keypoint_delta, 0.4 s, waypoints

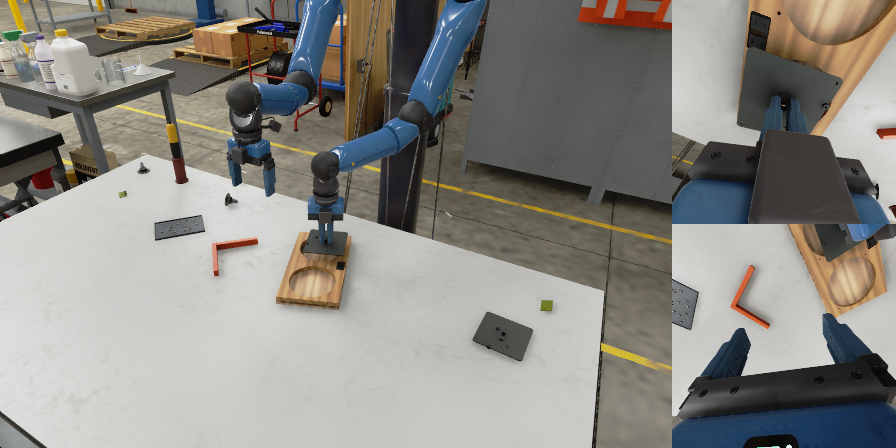R -206 541 991, 0 100 0, 87 0 -49, 94. L -24 726 1025, 0 100 1, -100 0 2, 11. Base. Camera 791, 0 55 83, 100 -1 0

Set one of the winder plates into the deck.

R500500500 L490509504510501499489501500 B500500500
